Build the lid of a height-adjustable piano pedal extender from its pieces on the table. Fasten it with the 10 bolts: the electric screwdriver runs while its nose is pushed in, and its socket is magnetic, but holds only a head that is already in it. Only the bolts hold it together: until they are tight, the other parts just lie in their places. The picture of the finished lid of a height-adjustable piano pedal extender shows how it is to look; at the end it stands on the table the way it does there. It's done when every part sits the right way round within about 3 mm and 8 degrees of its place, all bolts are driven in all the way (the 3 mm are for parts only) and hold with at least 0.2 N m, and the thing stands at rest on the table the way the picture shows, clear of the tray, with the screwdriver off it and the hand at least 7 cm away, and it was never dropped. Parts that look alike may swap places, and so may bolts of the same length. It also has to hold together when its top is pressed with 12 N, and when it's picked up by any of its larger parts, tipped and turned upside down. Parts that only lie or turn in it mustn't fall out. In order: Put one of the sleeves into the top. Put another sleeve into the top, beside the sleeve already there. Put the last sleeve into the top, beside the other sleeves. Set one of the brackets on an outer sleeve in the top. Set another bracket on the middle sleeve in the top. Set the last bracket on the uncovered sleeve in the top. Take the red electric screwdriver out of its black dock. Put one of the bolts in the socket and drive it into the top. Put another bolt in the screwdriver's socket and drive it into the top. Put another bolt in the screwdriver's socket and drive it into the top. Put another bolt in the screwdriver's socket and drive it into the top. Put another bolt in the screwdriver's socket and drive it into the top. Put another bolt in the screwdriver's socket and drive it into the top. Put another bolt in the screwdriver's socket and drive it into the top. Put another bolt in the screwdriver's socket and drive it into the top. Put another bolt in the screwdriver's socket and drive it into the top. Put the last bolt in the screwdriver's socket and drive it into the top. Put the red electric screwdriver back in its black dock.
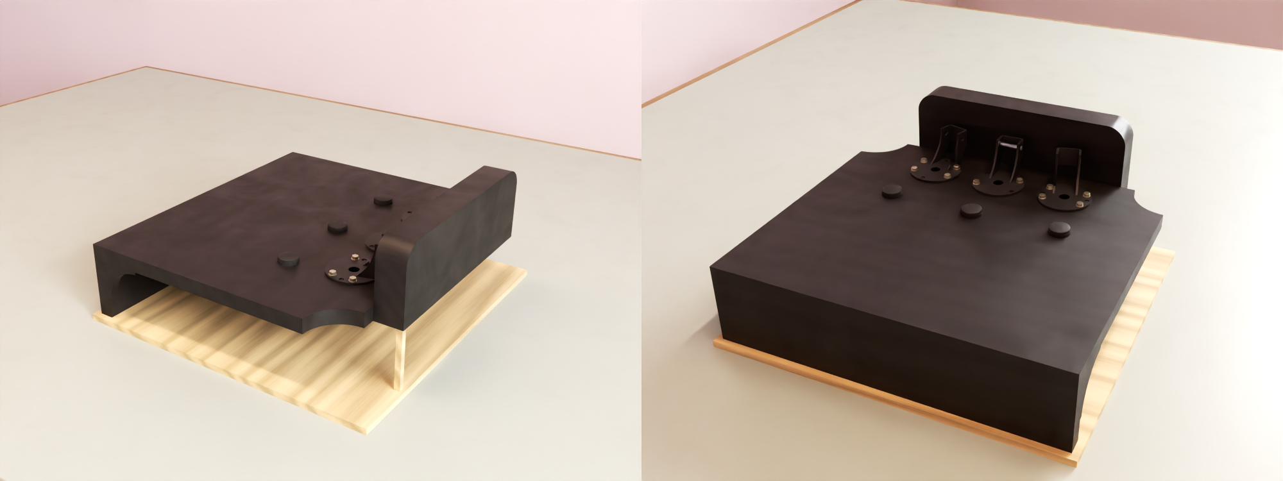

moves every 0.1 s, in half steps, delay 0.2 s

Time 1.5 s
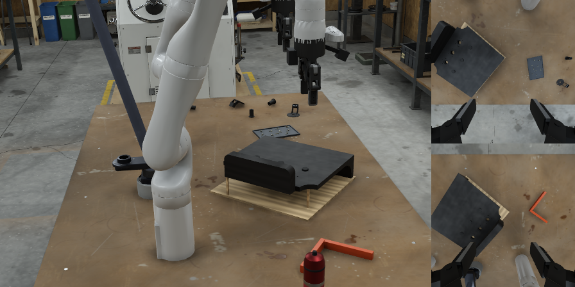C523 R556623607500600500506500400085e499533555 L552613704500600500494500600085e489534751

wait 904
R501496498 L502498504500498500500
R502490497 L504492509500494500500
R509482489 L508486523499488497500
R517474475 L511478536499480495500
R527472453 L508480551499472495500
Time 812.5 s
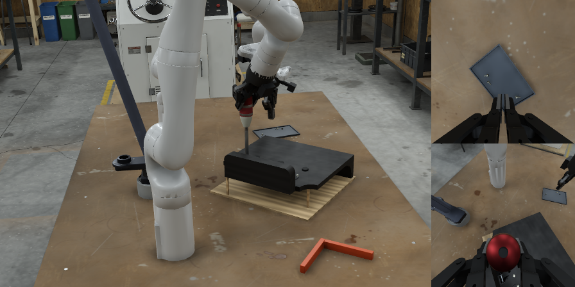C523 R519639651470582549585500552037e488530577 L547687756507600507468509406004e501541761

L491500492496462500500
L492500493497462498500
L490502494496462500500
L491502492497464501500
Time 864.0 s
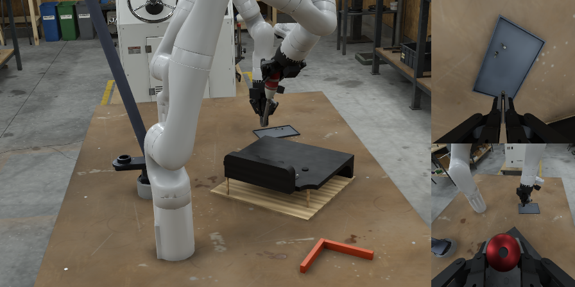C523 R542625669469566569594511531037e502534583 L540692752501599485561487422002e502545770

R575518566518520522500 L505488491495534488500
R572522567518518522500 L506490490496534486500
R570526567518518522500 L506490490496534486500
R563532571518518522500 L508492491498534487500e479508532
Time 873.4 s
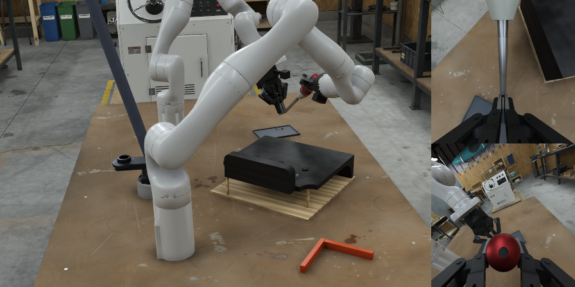C523 R573646709476528593589544509037e546568603 L554675734533590472425507435002e482546787

L500500500496504502500
L499500497501496498500
L499500497503492495500
L499498497503494495500
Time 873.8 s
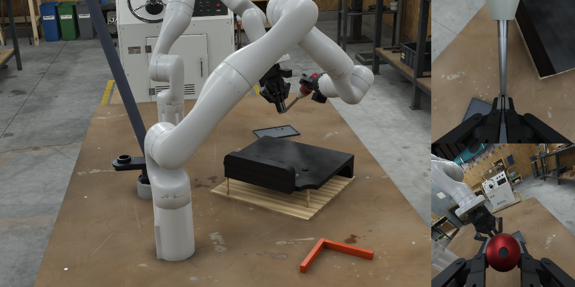C523 R573646709476528593589544509037e546569603 L554674735526590466420500440002e483552796

hold
L500498500501500498500
hold
hold
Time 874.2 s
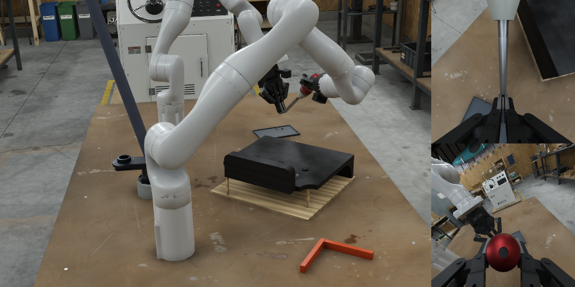C523 R573646709476528593589544510037e546569603 L554674734530590469422504437002e482549792

hold
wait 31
L501502498500500500504
hold
L500500500
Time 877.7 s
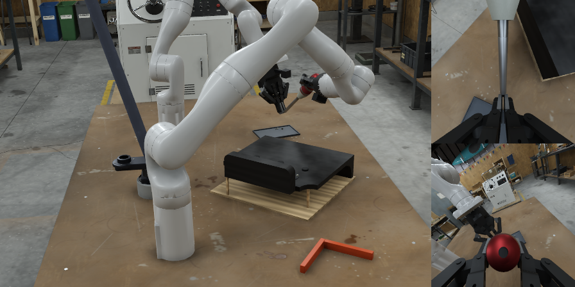C523 R573646709476527593589544510037e546569603 L554674734530590469422504437002e482549792

hold
hold
R502494497 L498504503
R505488491 L496508507501498503500
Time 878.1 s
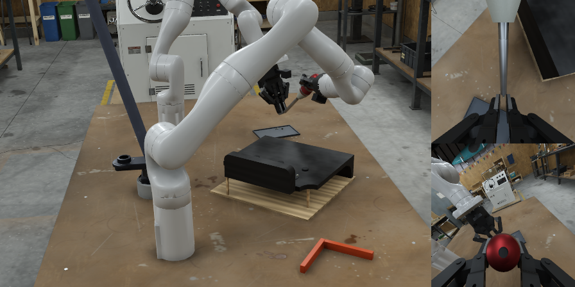C523 R573646709476528593589544509037e546569603 L554674734530590469422504437010e482549792

R505474475499498495500 L490514513500492504500
R499462458494494490500 L490516517500486509500
R487454442488492484500 L487518523499480513500
R475454431486488480500 L490516526499474518500e513498494
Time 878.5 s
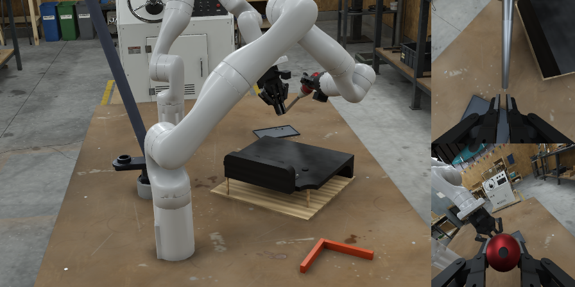C523 R574643706476529593590543510037e545567601 L553676736529591470424503435010e482549791

R463454424485486478500 L491514527500470521500
R453458420482484478500 L496512528502470522500
R443466422482482478500 L498510531502470520500
R439476421482482478500 L496508532502470520500
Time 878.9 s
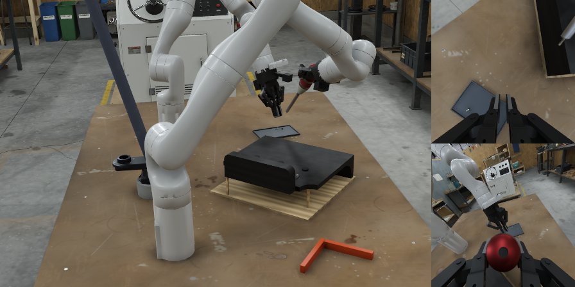C523 R569634692474541588594531513037e534554594 L551680741523594473437493423010e485548790

R436480422484482479500 L498506531502468520500
R436478422484480479500 L498508531503468518500
R432480422484478479500 L499510530505468519500
R429482423483478481500 L497510530505468519500
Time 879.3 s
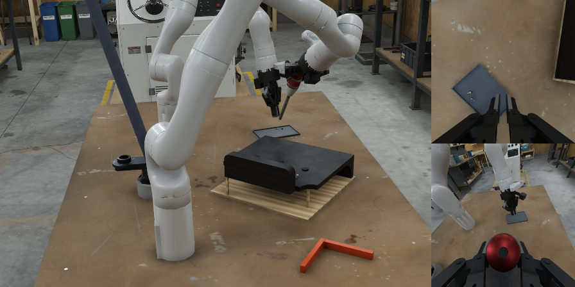C523 R556628676472556578596518522037e518541587 L550681748514597479458487410010e489547786

R428490424483478481500 L498510531506468517500
R428498424483476481500 L500512532507468516500
R429510427482476483500 L503514532509468517500
R430520433483478486500 L503516532509468517500
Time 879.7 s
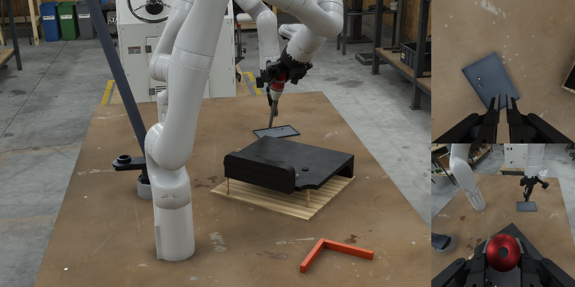C523 R542624659470569566594507535037e500533580 L549684754505599485483486403010e494547782

R441536446486480488500 L502516529510468515500
R458548460490484490500 L502518524510468515500
R477548475492490493500 L502524517511470513500e542516487
R488540489495494497500 L499530513509474512500
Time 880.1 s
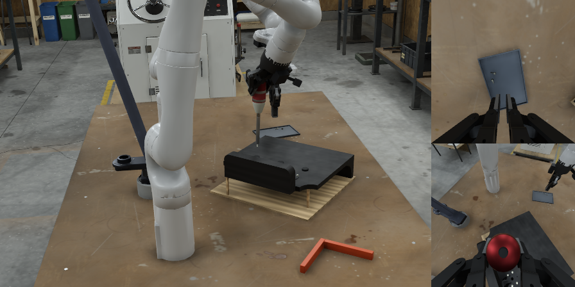C523 R527629645470579553588501548037e487530575 L550687761497600491508491401010e502548779

R498528496 L501530507507482508500
R501518498 L501528503506488506500
R503508499 L502522501503494502500
R501504498 L502518501
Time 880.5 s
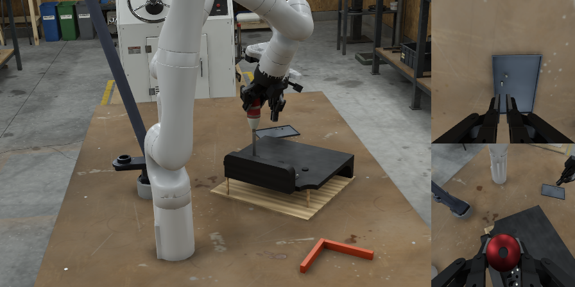C523 R524638642469582548585500553037e488530576 L550693764489599495528498404010e510552777

L501512503
L498506499
hold
hold
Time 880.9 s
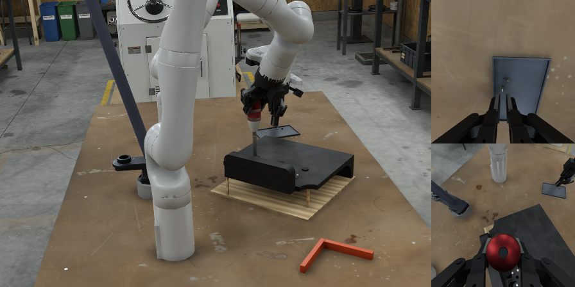C523 R524639642470582548585500553037e489530576 L551697764488599496530500405010e514554777

hold
hold
hold
hold
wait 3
